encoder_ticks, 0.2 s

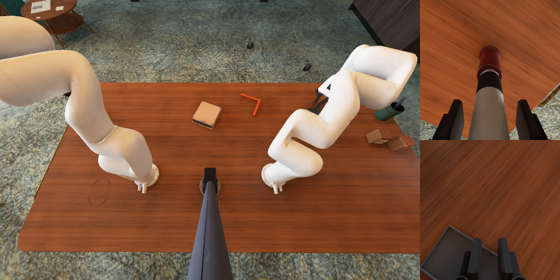R joints -34 53 -9 63 11 108 -170, 461 -620 92, -47 51 -72, 78 62 -7, 16. L joints 12 17 -59 110 17 62 -22, 437 674 197, 0 0 -100, -53 85 0, 52. Camera -100 0 786, 42 0 -91, 0 -100 0
1665,2654,1942,2764,2177,3277,114,16,2185,2241,1372,3304,2238,2751,1794,52

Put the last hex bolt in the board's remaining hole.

1616,2751,1974,2634,2150,3320,53,16,2185,2241,1371,3304,2237,2751,1794,51
